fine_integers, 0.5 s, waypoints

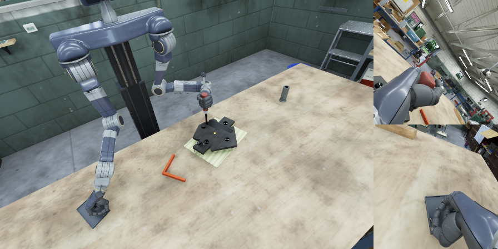R 478 -412 6, 30 2 -95, -19 -98 -8, 0, tips 17 40 106, 19 50 107, 7 45 63, -10 43 56, -22 42 51. L 338 226 255, 27 -96 8, -95 -28 -14, 0, tips 36 -64 102, 20 -35 72, 6 -34 72, -9 -29 68, -19 -28 67. Base. Camera 1006 -148 829, -67 30 -68, 50 86 -12
47785,-41211,650,-30359,3041,-4693,0,1725,3975,10607,1936,5020,10730,675,4494,6254,-1041,4302,5563,-2202,4180,5075,33761,22643,25460,12918,-11297,15592,0,3645,-6442,10235,1955,-3492,7242,556,-3368,7204,-880,-2919,6849,-1934,-2826,6686,0,0,0

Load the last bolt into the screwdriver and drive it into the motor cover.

47813,-41191,642,-30364,3040,-4695,42,1781,4458,10378,2042,4660,10547,671,4477,6319,-1064,4335,5544,-2161,4176,5071,33803,22655,25122,12709,-11107,15709,0,3350,-7410,9660,2089,-4290,5342,531,-4372,5310,-1037,-4126,4852,-2134,-3926,4885,-1,-9,-1
